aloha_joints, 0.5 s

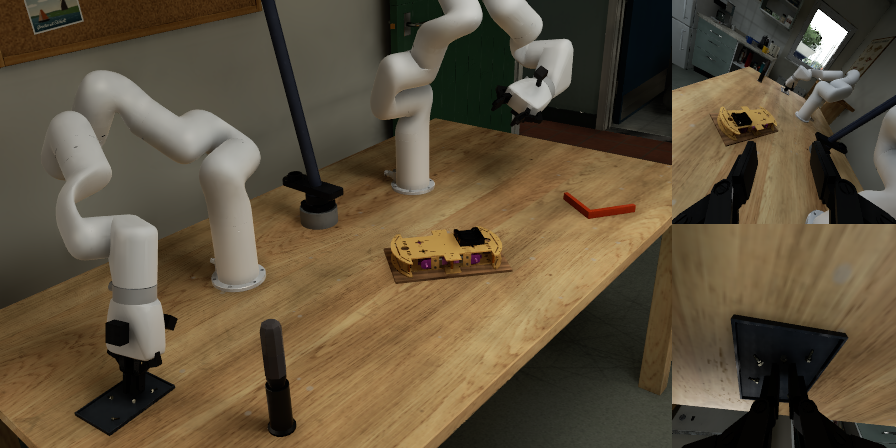R joints 28 -56 -99 144 -92 50 -113, 235 -717 35, 9 -27 -96, 95 31 0, 9. L joints 22 32 -80 128 51 138 39, 330 379 259, 0 -100 -9, -87 -5 50, 56. Camera 1227 -1187 815, -63 64 -44, 73 68 -6
[0.392, 0.550, -1.400, 2.236, 0.892, 2.402, 0.678, 0.63, 0.487, -0.977, -1.724, 2.508, -1.614, 0.875, -1.973, 0.11]

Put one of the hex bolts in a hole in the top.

[0.391, 0.550, -1.401, 2.236, 0.892, 2.402, 0.678, 0.63, 0.492, -0.979, -1.733, 2.507, -1.624, 0.873, -1.968, 0.11]
